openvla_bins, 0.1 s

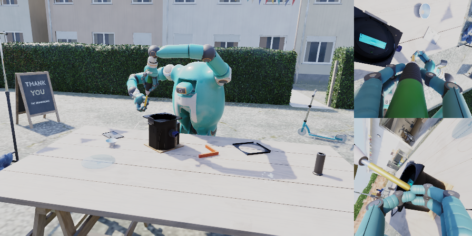R -207 -69 1625, 47 53 -70, -64 76 14, 0, tips 0 -4 128, 12 4 130, -12 4 130. L -178 -192 1538, -21 79 58, -86 -43 28, 26, tips 0 21 144, 12 -23 146, -12 -22 146. Base. Camera 587, 3 -97 -26

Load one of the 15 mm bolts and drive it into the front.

128 127 128 128 128 128 0 128 128 128 128 128 128 128 128 128 129 128 128 133 111 116 23 128 128 128 128 128 128 128 128 128 128 128 128
